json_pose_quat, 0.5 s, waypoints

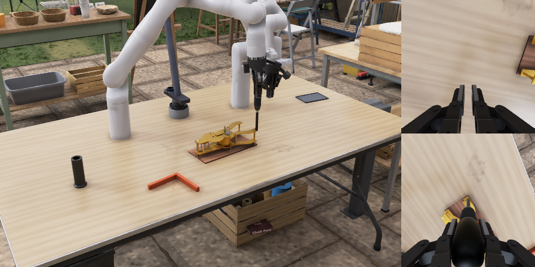R 453 120 249, 5 6 -100, 86 -50 1, 34. L 338 286 171, 0 0 -100, 20 -98 0, 11. Camera 1775 -952 876, -77 47 -44, 52 85 -1
{"right": {"position": [0.453, 0.120, 0.249], "rotation": [0.014, -0.866, -0.499, -0.036], "gripper": 0.034}, "left": {"position": [0.338, 0.286, 0.171], "rotation": [0.002, 0.995, 0.099, 0.001], "gripper": 0.011}}

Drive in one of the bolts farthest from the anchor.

{"right": {"position": [0.450, 0.119, 0.239], "rotation": [0.018, -0.866, -0.499, -0.025], "gripper": 0.024}}
